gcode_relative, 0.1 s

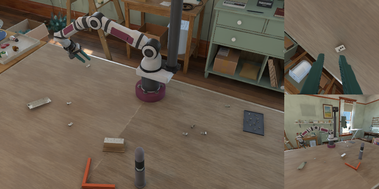R -43 -471 818, -49 22 -84, 42 -79 -45, 29. Camera 989 457 1718, -66 -34 -67, -45 89 -1

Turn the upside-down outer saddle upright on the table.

G91 G1 X0.4 Y-0.6 Z-1.1 A-3.7 B3.4 C-6.0 S29.2
